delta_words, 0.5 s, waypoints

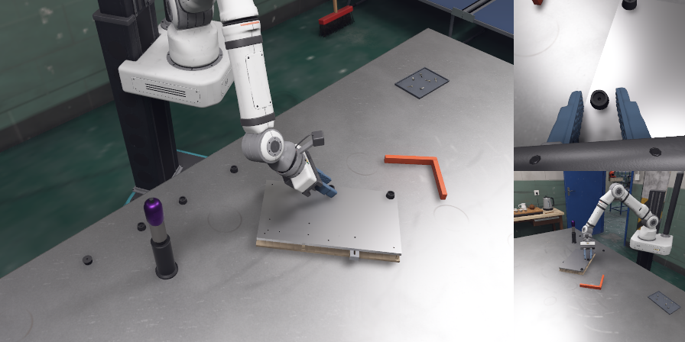R 170 843 797, 69 70 15, 22 -1 -98, 32. Base. Camera 1651, 0 71 71, 100 0 0

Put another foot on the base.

R left 44 up 39 away 19 tipnear 2 ccw 3 tipleft 9 B500500500
